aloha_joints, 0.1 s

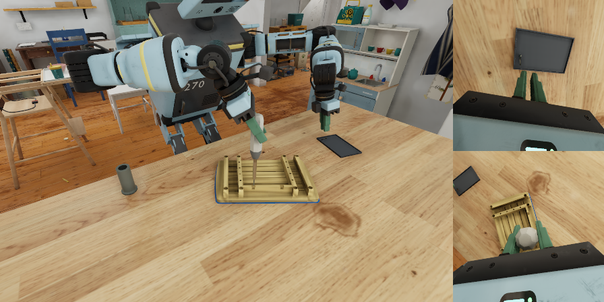R joints 133 38 -92 90 98 -64 1, 632 -130 216, 33 41 -85, 78 -63 0, 30. L joints 133 49 -109 105 -98 80 -54, 544 286 71, 14 14 -98, 93 -37 8, 10. Torso joints 334. Base. Camera 1019 -490 506, -70 46 -55, 56 83 -1
[2.315, 0.851, -1.910, 1.832, -1.710, 1.388, -0.947, 0.09, 2.323, 0.671, -1.598, 1.566, 1.717, -1.117, 0.009, 0.27, 0.334, 0.000, 0.000, 0.000]

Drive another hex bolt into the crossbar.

[2.281, 0.905, -1.884, 1.763, -1.593, 1.372, -1.027, 0.09, 2.318, 0.671, -1.599, 1.569, 1.712, -1.114, 0.012, 0.00, 0.334, 0.000, 0.000, 0.000]
